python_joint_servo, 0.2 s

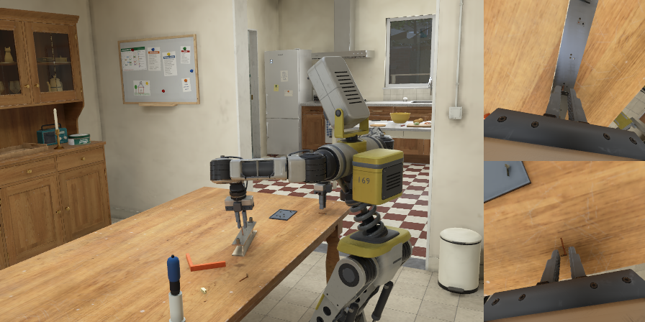R joints 93 58 -124 83 -84 59 8, 462 -387 800, 0 0 -100, 26 -97 0, 18. L joints 90 44 -107 99 -89 68 -1, 447 178 854, -1 -11 -99, -82 -56 7, 14. Torso joints 401. Base. Camera -894 1416 1481, 72 -67 -19, -69 -73 -4
right.servo_j([1.627, 1.005, -2.161, 1.442, -1.460, 1.037, 0.136])
right.gripper.move(0.018)
left.servo_j([1.565, 0.769, -1.871, 1.730, -1.550, 1.188, -0.023])
left.gripper.move(0.014)
torso.move(0.401)
base.move(0.000, 0.000, 0.000)

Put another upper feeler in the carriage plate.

left.servo_j([1.585, 0.766, -1.900, 1.812, -1.664, 1.179, 0.093])
left.gripper.move(0.000)
